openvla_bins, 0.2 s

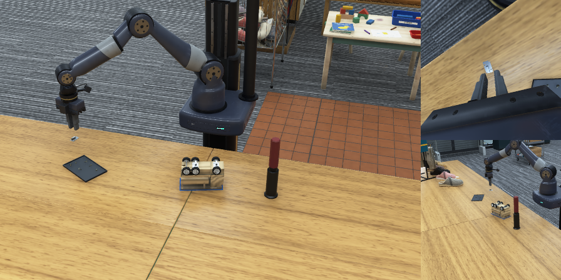R -544 -56 2090, 0 85 53, 87 26 -42, 18. Base. Camera 1120, 1 -85 -53

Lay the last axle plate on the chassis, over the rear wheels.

129 128 128 128 128 128 41 128 124 128
